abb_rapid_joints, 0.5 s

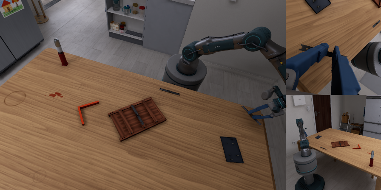R joints -61 43 76 -23 87 -69, 379 439 91, 14 -55 -83, -70 -64 31, 16. Torso joints 11. Base. Camera 1110 -99 887, -60 -13 -79, -32 94 9
MoveAbsJ [-61.4,43.1,76.1,-22.7,87.3,-69.3], vmax, fine, tool0;
g_MoveTo 15.9;
Set_torso [11.2];
Set_base [0.0,0.0,0.0];

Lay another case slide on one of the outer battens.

MoveAbsJ [-61.4,42.9,75.9,-22.7,87.9,-69.3], vmax, fine, tool0;
g_MoveTo 11.3;
